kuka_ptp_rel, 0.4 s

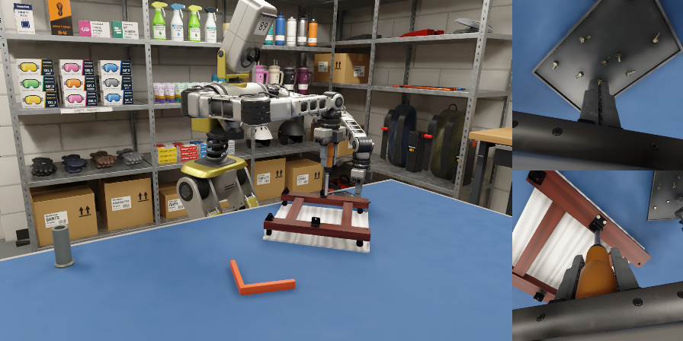R joints 90 10 -86 82 -91 94 -94, 457 12 187, 1 0 -100, 26 97 1, 35. L joints 74 38 -95 81 80 -73 56, 495 212 15, 0 0 -100, -19 98 0, 2. Torso joints 385. Base. Camera 1036 -1170 507, -58 77 -26, 80 60 1

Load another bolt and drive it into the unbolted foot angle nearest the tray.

R: PTP_REL {A1 -0.14, A2 0.03, A3 -0.09, A4 -0.01, A5 -0.13, A6 -0.15, A7 -0.05}
R: GRIP(0.3)
L: PTP_REL {A1 0.02, A2 0.03, A3 -0.01, A4 0.08, A5 -0.01, A6 -0.01, A7 0.05}
L: GRIP(0.0)
